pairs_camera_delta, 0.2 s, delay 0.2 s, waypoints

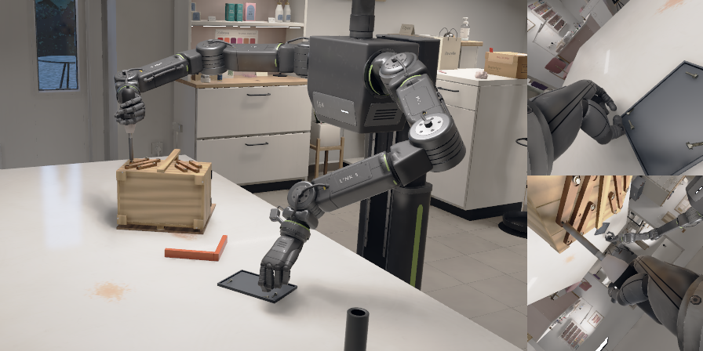R -373 -144 1768, -41 42 -81, 91 29 -31, 0, tips 13 39 102, 16 47 104, 5 28 97, -11 39 103, -24 39 91. L 19 240 1417, -4 96 26, 58 -19 79, 3, tips 14 -28 90, 15 -51 92, 6 -36 62, -9 -34 56, -18 -33 50. Base. Camera 622, 4 -97 -26

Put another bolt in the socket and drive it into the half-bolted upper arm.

R: position x=-1 y=-2 z=-1 rotation rx=+0.1 ry=+0.5 rz=-0.1 thumb thumb_x=-3 thumb_y=+11 thumb_z=-4 index index_x=+0 index_y=-9 index_z=-2 middle middle_x=+0 middle_y=+0 middle_z=-1 little little_x=+0 little_y=-1 little_z=-1 | L: position x=+0 y=+1 z=-1 rotation rx=+0.2 ry=+0.1 rz=+0.5 grip=+1 thumb thumb_x=+0 thumb_y=-1 thumb_z=+0 index index_x=+0 index_y=-1 index_z=+0 middle middle_x=+0 middle_y=-1 middle_z=+0 ring ring_x=+0 ring_y=+0 ring_z=+0 little little_x=+0 little_y=+0 little_z=-1 | base forward=+0 left=+0 turn_left=+0.0
